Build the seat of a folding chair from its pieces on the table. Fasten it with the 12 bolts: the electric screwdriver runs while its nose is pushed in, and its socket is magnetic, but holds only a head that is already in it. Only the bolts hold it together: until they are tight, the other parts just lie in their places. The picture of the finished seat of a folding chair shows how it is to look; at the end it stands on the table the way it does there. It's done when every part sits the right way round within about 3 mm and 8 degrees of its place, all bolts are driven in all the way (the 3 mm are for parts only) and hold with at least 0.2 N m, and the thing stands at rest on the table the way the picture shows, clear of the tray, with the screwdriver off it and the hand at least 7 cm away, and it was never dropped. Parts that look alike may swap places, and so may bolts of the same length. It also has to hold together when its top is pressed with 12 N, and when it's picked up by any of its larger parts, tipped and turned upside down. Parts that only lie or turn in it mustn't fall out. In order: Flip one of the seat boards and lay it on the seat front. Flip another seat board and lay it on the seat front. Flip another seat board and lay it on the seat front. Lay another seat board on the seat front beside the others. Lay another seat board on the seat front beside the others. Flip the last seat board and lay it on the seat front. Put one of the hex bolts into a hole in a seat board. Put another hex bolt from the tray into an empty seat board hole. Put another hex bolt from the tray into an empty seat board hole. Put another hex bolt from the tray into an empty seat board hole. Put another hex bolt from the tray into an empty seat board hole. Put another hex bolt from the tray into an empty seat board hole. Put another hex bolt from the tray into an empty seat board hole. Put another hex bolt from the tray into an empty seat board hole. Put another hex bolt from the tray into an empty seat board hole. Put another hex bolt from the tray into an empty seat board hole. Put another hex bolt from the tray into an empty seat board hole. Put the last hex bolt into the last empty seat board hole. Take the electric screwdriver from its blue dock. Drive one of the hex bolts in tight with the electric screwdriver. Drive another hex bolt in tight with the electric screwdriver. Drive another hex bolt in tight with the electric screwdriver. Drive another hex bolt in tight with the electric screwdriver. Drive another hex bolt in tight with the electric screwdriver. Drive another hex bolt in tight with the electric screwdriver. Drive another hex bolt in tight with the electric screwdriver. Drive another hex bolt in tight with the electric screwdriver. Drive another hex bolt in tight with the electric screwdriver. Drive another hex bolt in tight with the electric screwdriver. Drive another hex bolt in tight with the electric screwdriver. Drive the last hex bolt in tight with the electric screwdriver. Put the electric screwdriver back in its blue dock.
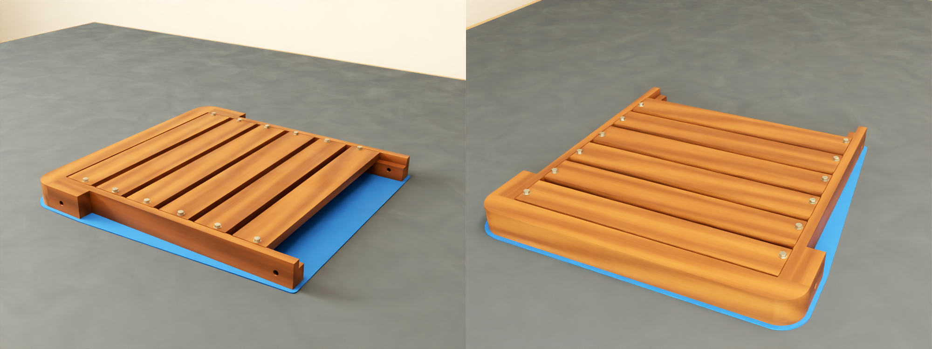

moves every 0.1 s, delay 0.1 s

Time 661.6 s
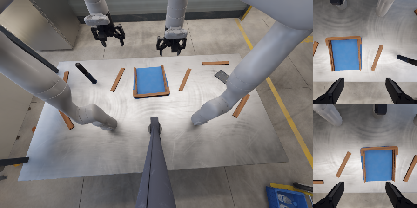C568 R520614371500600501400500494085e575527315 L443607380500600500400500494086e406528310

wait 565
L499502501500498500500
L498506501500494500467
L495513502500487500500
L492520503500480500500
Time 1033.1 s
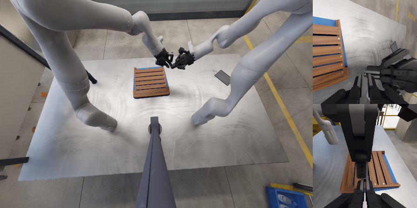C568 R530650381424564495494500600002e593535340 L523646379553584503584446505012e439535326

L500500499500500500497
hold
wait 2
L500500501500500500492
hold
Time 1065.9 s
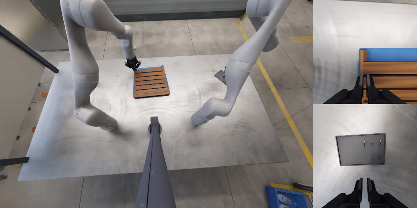C568 R648686383495600499562502422010e597553367 L454686404501600500599499510005e447551349

R519514501501497495500
R508509501501499497500
hold
hold
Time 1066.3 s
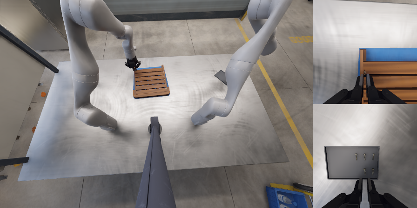C568 R654690383499600500564500423010e600555369 L454686404501600500599499510005e447551349

hold
hold
hold
hold
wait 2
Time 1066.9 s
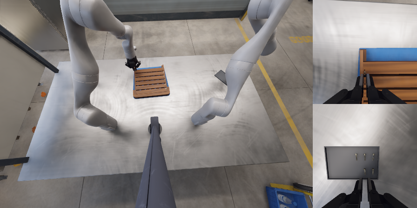C568 R653690383500600500564500423010e599555369 L454686404501600500599499510005e447551349

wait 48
R500502500 L500502499
R501506501500499500500 L500505499
R501511501500497501500 L500507499
R501515501500497501500 L500507499
R501515500500498500500 L500506499
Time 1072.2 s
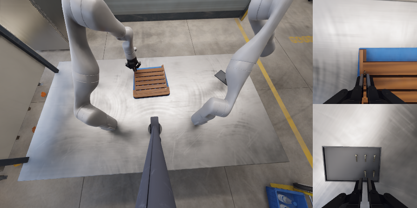C568 R654694384499600500566501425010e602557370 L454688404501600500599499510005e447552350

R501512500500499500500 L500504500
R501507501 L500503499499500501500
R500505500
R500503500
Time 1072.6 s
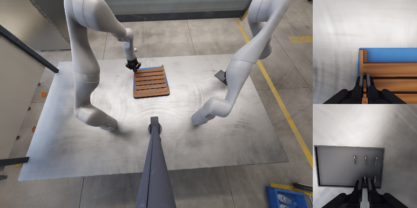C568 R654698384499600500567501426010e604559372 L454689404500600499599500511005e448552351

L500500500
hold
R500501500500500500495
R500501500500500500495
R500501500500500500490
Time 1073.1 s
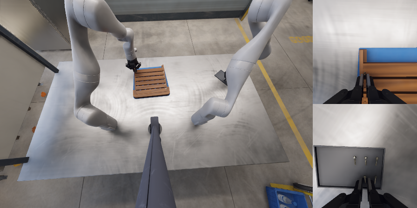C568 R654698384499600500567501426009e604559372 L454689404500600499599500510005e448553351

hold
hold
hold
hold
hold
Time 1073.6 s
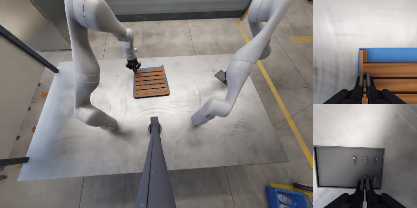C568 R654698384499600500567501426002e604559372 L454689404500600499599500511005e448553351

hold
hold
hold
hold
hold
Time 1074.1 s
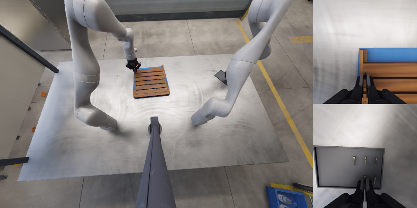C568 R654698384499600500567501426002e604559372 L454689404500600499599500511005e448553351

hold
hold
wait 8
R499499500 L500501500
R499494500 L500502500
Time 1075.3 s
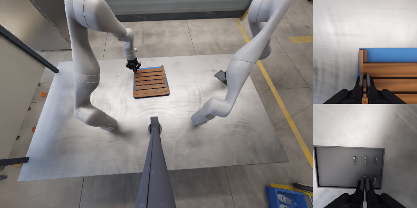C568 R654698384499600500567501426002e604559372 L454689404500600499599500511005e448553351

R500486500 L500503500
R499476500500499500500 L500503500
R495471500500497501500 L500503500500500500514
R487472500500493503500 L500502499500500500506
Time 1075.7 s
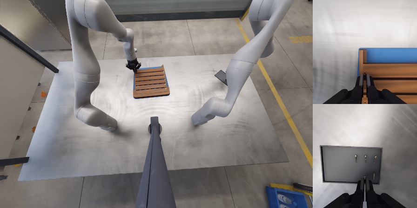C568 R654691384499600500568501427002e601554367 L454690404500600499599500511005e448553352

R476477498500487505500
R465482499501480507500e490483481
R457486499502476508500 L500498501
R453487499502475509500 L500494500
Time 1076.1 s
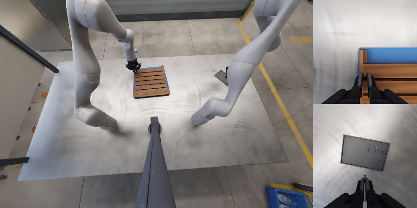C568 R642682383491600500582508444002e597546359 L454691404500600499599500511012e448553352

R454486500503475510500 L503488499500500499500
R454486500503475510500 L511481496501500497500
R455486500505475510500 L520476492501500495500
R453486500506475510500e495490484 L529474485500501493500
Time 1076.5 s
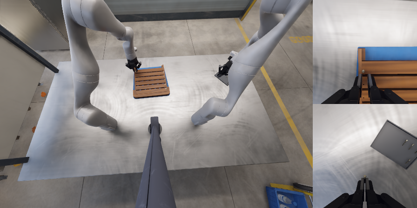C568 R622676383478598499595521479002e595541351 L457685403503600500599497511012e446549347

R454487499507476510500 L536474481500501492500
R454488500508476510500 L540474480501501490500
R455489500508476510500 L541474480501501490500
R455489499508476510500 L539474481500500490500
